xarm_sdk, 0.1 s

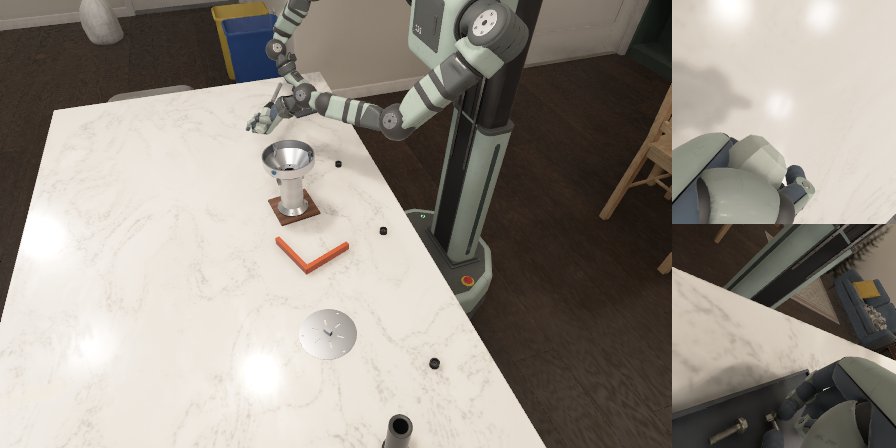R 367 -390 763, 2 7 -100, -59 81 4, 4, tips 14 28 91, 15 52 92, 6 37 63, -8 34 55. L 608 -150 877, 94 -34 7, -4 11 99, 0, tips 31 -49 89, 17 -30 66, 5 -28 63, -8 -24 59. Base. Camera 732 1052 1613, -23 -68 -70, -95 32 -1
right.set_servo_cartesian([367.1, -389.6, 762.9, 177.6, 3.0, -143.9])
right.set_gripper_position(40)
right.move_thumb(14.5, 27.7, 90.6)
right.move_index(14.9, 51.6, 91.7)
right.move_middle(5.6, 36.5, 62.6)
right.move_ring(-8.4, 33.8, 55.3)
left.set_servo_cartesian([608.3, -150.1, 876.7, 85.7, 5.3, 69.7])
left.set_gripper_position(0)
left.move_thumb(30.5, -48.8, 88.9)
left.move_index(16.9, -30.4, 65.6)
left.move_middle(4.8, -28.0, 62.8)
left.move_ring(-7.6, -24.4, 58.9)
base.move(0.0, 0.0, 0.0)

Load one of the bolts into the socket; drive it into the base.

right.set_servo_cartesian([367.1, -390.3, 761.6, 177.6, 3.0, -143.9])
right.set_gripper_position(36)
right.move_thumb(14.5, 27.6, 90.6)
right.move_index(15.6, 51.6, 91.8)
right.move_middle(5.6, 36.6, 62.7)
right.move_ring(-8.4, 33.8, 55.4)
left.set_servo_cartesian([608.2, -150.0, 877.3, 86.0, 5.5, 69.7])
left.move_thumb(28.6, -59.8, 82.7)
left.move_index(15.9, -36.4, 42.6)
left.move_middle(4.8, -34.9, 40.8)
left.move_ring(-8.1, -33.9, 37.4)
base.move(-0.1, 0.0, 0.0)
